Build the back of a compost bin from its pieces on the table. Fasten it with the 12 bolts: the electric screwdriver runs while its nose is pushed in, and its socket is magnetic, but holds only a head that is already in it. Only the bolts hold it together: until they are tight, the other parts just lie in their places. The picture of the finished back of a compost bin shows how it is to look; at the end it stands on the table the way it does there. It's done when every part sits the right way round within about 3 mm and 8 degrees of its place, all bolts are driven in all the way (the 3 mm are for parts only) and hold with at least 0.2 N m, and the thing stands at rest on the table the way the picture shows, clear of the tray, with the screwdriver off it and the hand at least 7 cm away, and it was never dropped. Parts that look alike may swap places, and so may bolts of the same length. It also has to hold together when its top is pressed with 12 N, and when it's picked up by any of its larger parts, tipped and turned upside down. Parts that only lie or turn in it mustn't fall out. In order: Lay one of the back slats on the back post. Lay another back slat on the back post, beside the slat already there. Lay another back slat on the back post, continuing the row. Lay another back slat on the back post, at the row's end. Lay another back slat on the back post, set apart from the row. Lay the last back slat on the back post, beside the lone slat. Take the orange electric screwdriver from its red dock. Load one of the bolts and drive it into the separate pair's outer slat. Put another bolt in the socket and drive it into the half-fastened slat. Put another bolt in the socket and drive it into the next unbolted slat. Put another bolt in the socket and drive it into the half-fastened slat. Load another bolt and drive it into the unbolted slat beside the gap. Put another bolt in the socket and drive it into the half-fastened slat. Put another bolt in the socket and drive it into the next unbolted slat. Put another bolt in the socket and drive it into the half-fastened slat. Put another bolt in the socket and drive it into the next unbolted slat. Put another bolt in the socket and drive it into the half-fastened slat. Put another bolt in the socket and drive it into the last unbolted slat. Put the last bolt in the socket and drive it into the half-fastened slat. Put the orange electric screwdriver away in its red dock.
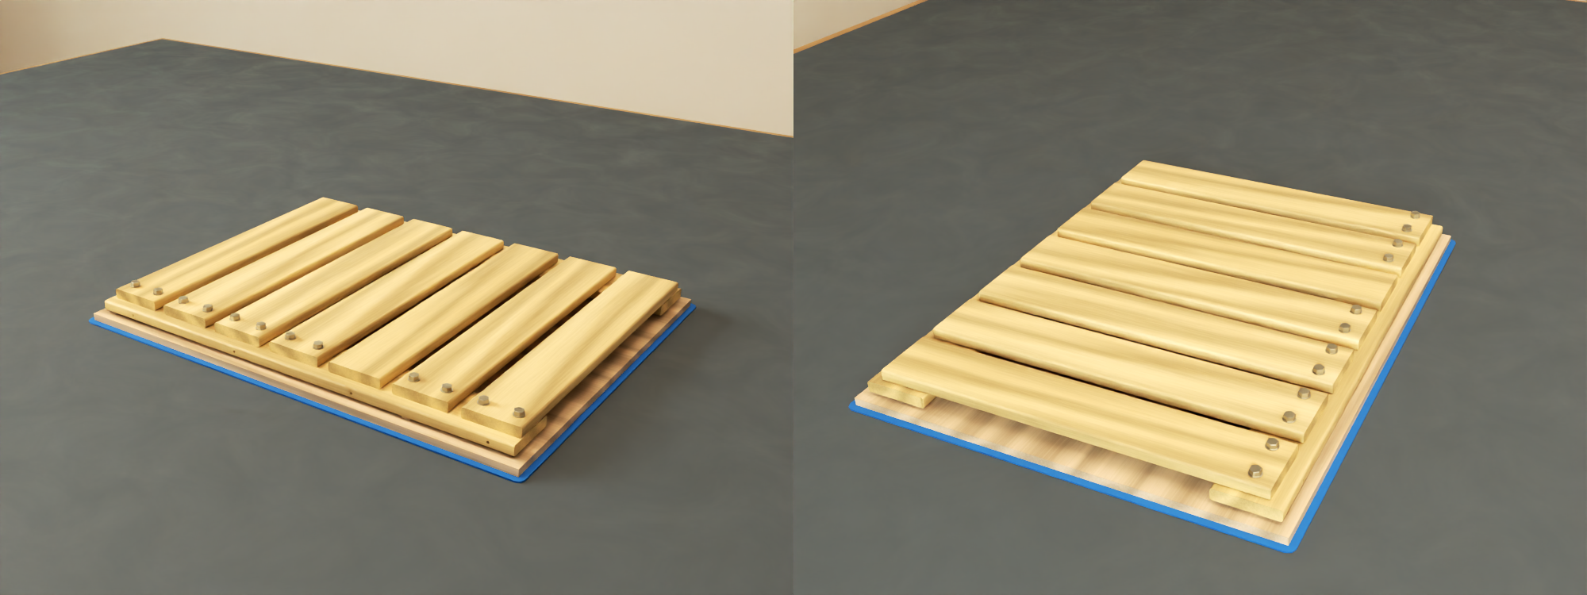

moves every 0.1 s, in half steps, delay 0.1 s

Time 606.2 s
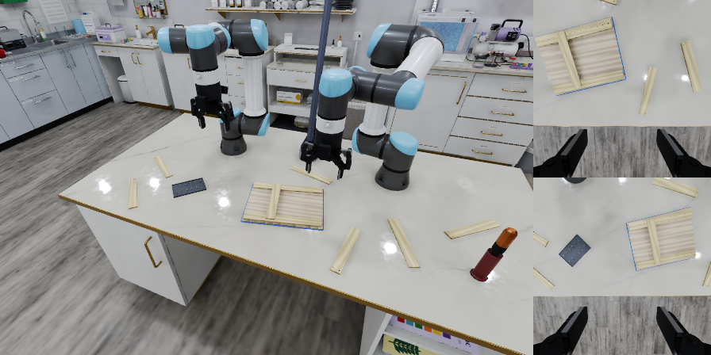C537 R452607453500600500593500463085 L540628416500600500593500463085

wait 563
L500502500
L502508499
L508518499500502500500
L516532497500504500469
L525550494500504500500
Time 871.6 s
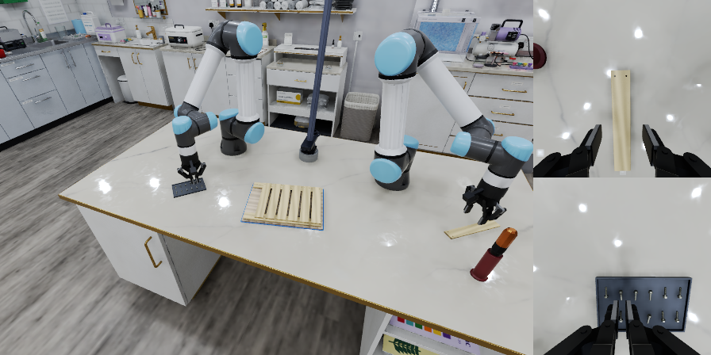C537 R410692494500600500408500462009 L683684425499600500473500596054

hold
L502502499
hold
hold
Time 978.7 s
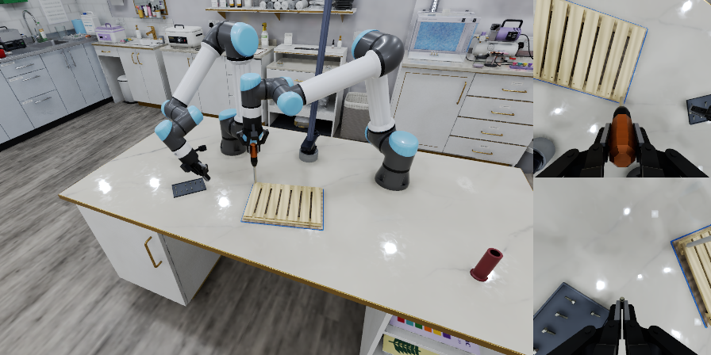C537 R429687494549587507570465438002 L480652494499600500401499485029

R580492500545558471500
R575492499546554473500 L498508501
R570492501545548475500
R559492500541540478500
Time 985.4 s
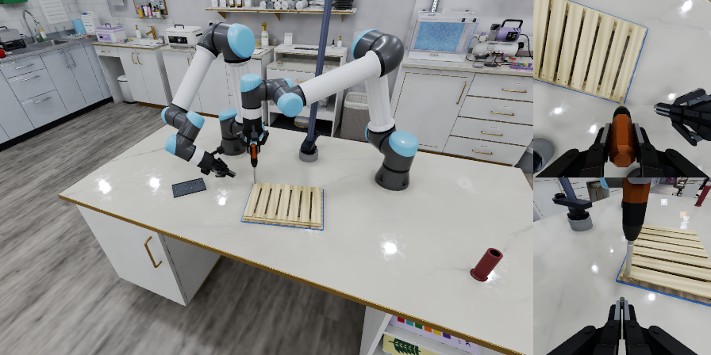C537 R454683494577562511515500401002 L480652494499600500401499485029

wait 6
L500504500
L500500500
L500496500
L498496501
L498494501
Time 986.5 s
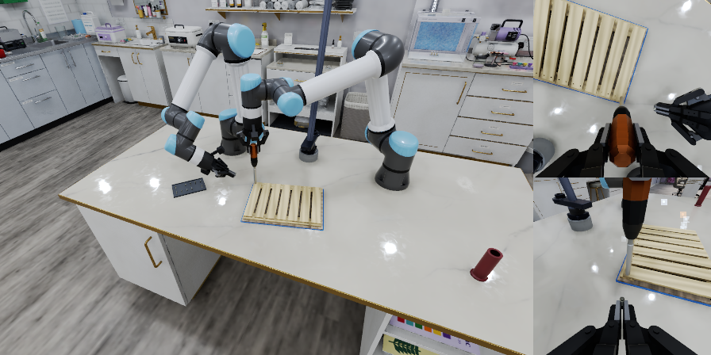C537 R454683494577562511515500401002 L480652494499600500401499485029

L498492501
L498486501
L498484501
L502482499499500503500
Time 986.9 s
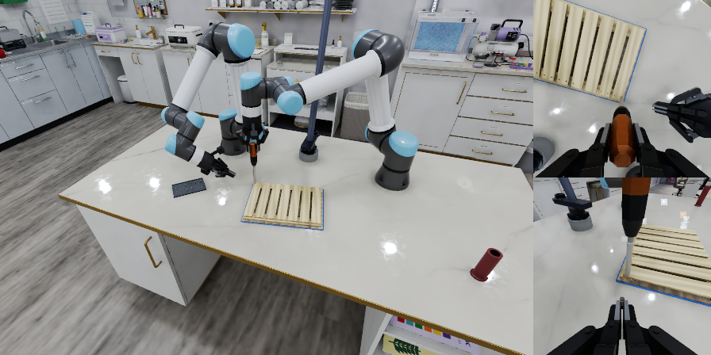C537 R454683494577562511515500401002 L480650494498600500401498485029

L502478499499500504500
L504472505498500513500
L507472510495500525500
L511468515493500538500
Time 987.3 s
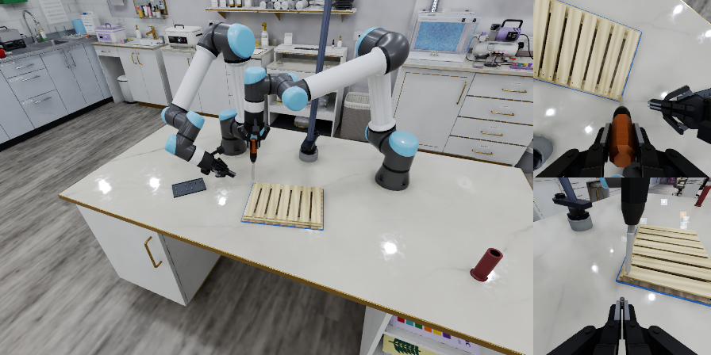C537 R454683494577562511514500401002 L481645495487599498402487485029

L514466519494500546500
L512470519494500546500
L506484513494500540500
L501496508496500527500
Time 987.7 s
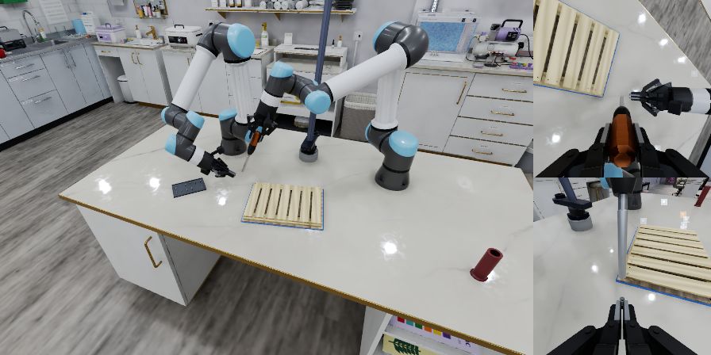C537 R454683494578562511514500401002 L483639498456590493411455487029

L497502505499500515500
L497502503
L498500501499502503500
hold
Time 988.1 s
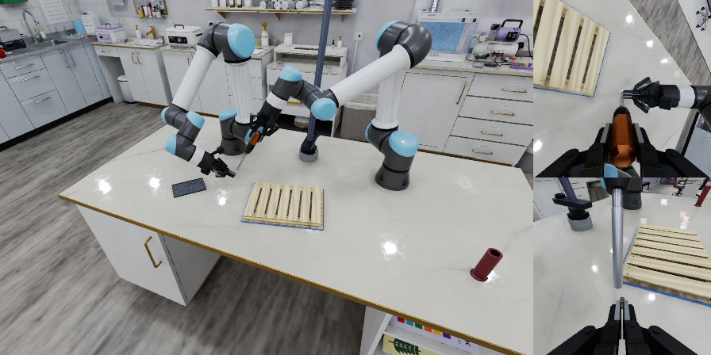C537 R454683494577562511515500401002 L482640499450586492415449488029

hold
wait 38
R501498502501500496500
R503494503503502489500
R506492505503502482500
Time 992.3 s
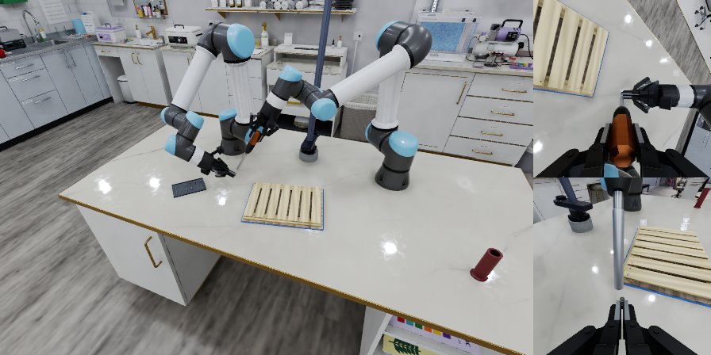C537 R455682494580559511514500401002 L482640499450586492415449488029

R506490506503500478500
R506490506503500482500
R503492503503500489500
R503494501
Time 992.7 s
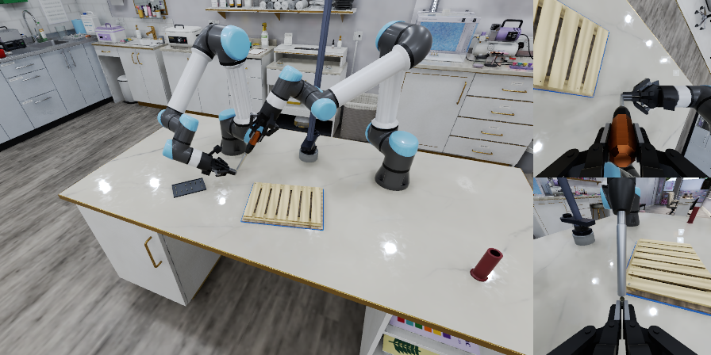C537 R456681495586549512513500401002 L482640499450586492415449488029

hold
R502498499
R502496499
R504496501
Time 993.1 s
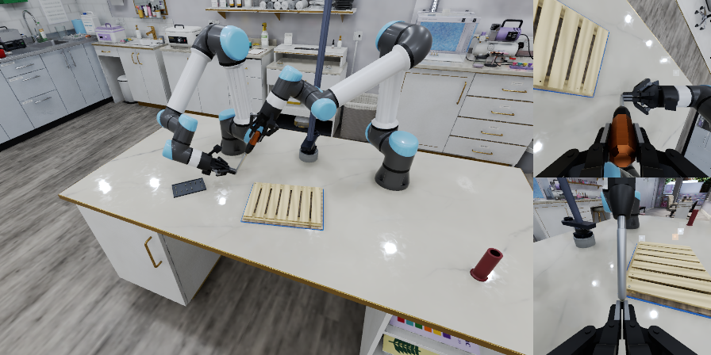C537 R456680495587548512514500401002 L482639499450586492415449488029

hold
R504500501
hold
R503498501499500504500
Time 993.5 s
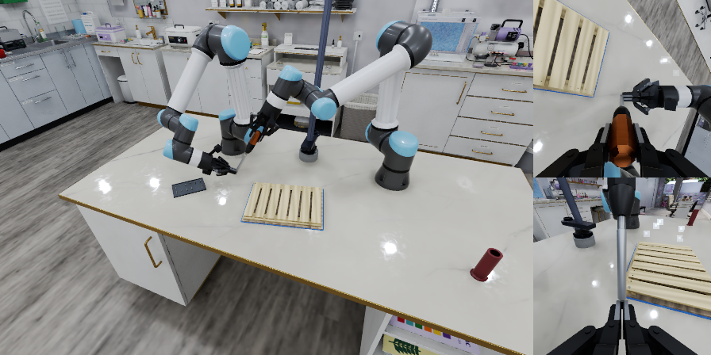C537 R457680495587549512514500401002 L482639499450586492414450488029

R503496501499500515500
R502494499497500522500
R502494499497500522500
R504492501499500515500 L498502501
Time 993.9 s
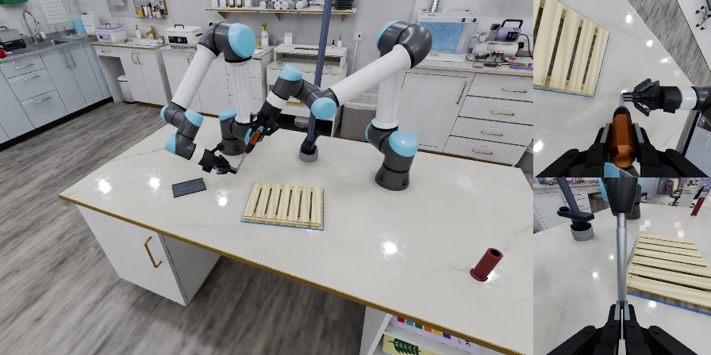C537 R457679495579560511514500401002 L482639499450586492414450488029

R506492500
R507492502
R507492502
hold
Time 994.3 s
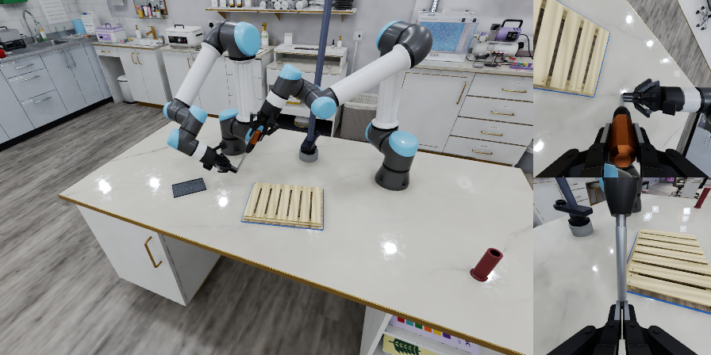C537 R457678496577563511514501401002 L483639499451587492414450488029

hold
R502498499
R498502501
R498504501 L496504501501500502500
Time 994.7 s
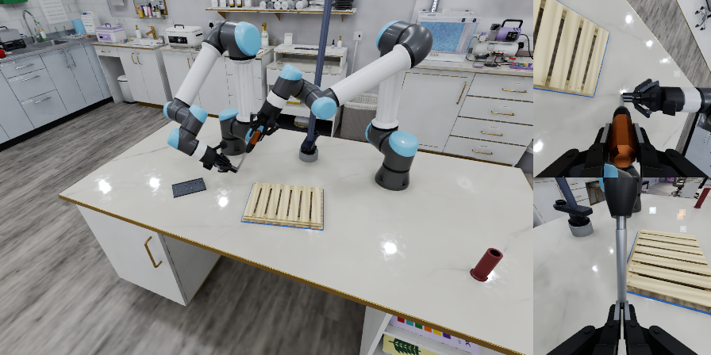C537 R457678496577563511513500401002 L483639499450586492414450488029

hold
hold
hold
hold
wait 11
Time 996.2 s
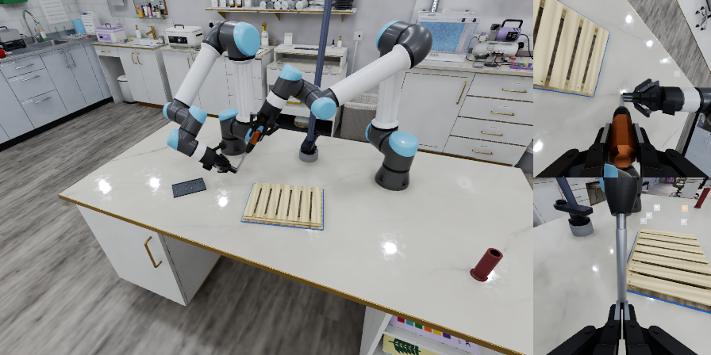C537 R457679496577563511514500401002 L482639499450586492414450488029

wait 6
R500500500
R500502500500500500504
hold
R500500500
L500500500
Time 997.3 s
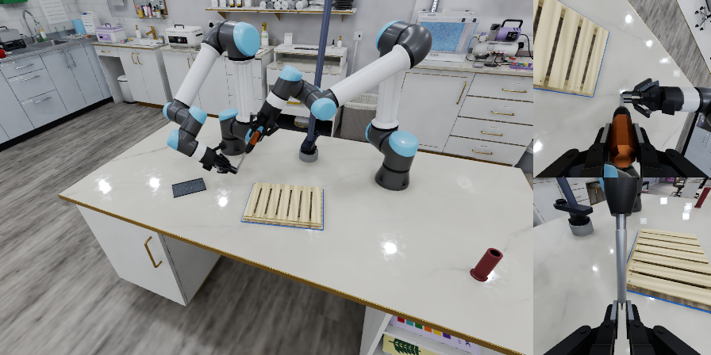C537 R457679496577563511514500401010 L482639499450586492415449488029

hold
R496496499
R491492499
R480486498498498501500 L503494501
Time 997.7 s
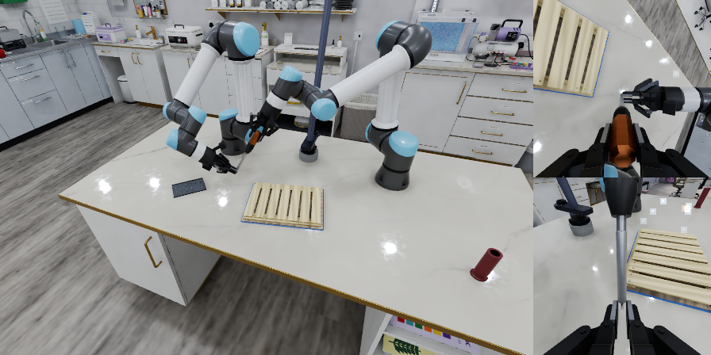C537 R456678495577563511514500401010 L482639499449586492415449488029

R472482496496498501500 L506490500
R468488493490492503500 L510486499501500496500
R467498494483484507500 L510484499501500491500
R458510492471474514500 L506494494503500482500
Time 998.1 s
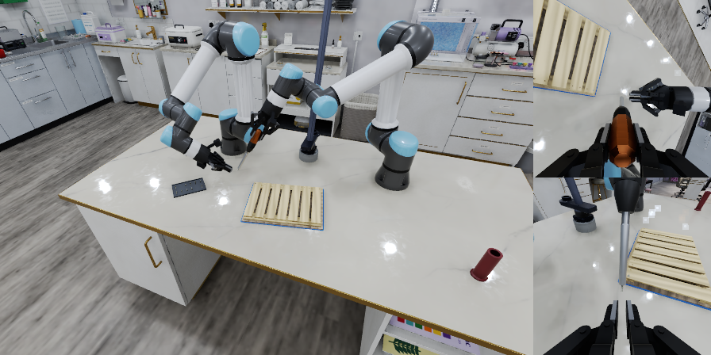C537 R449676494574566511520493402010 L484637499453588493413452488029

R446516488460466519500 L504508486503500470500
R434518485455456525500 L502520480506500458500
R427518483453446530500 L502522479508500451500
R424520484453440532500 L502526480507500456500
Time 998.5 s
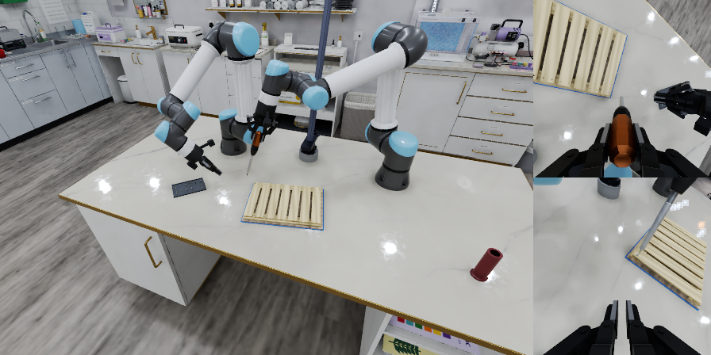C537 R435679491559581508553470421010 L485641495480598497403480486029

R420520486455438531500 L503530484506500465500
R419520484462434531500 L501528491503500478500
R419518484467432534500 L501518496501500489500
R419520484469430535500 L499508498
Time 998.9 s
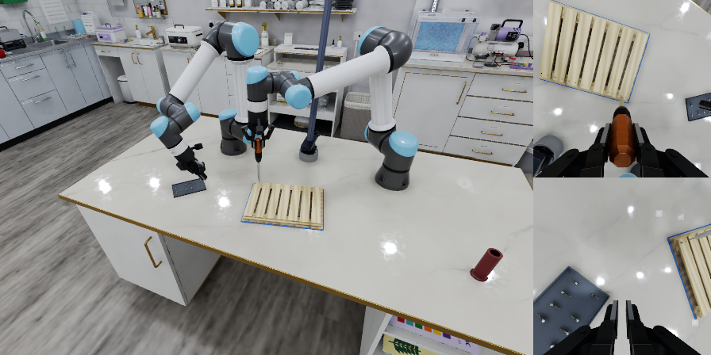C537 R418684488535594505589469467010 L485646493499600500401499486029

R424520484476432535500
R430520485481434533500
R436516485485440532500
R448518487490452526500
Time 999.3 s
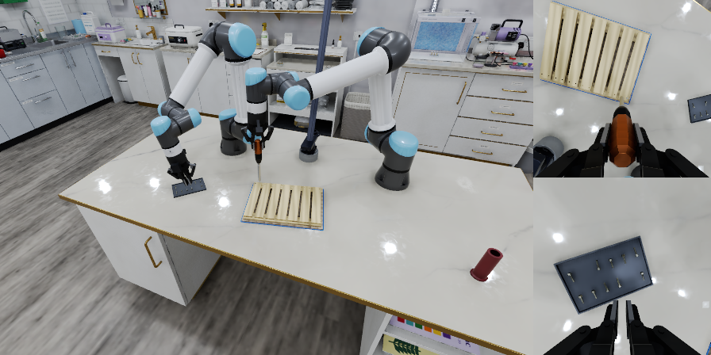C537 R402688485510599502598489518010 L485647493499600499401499486029

R463522491494466521500
R480522496498480513500
R491516497498490507500
R497510499
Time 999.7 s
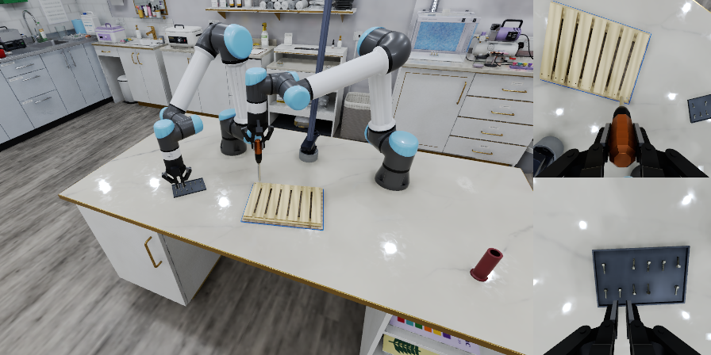C537 R396692483501600500594500535010 L485647493499600499401499486029

hold
R500500500
hold
hold
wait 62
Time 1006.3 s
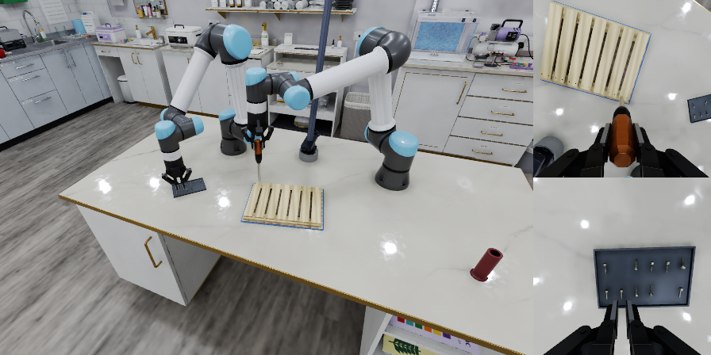C537 R396692483500600499594500535010 L485647493499600499401499486029

hold
hold
hold
hold
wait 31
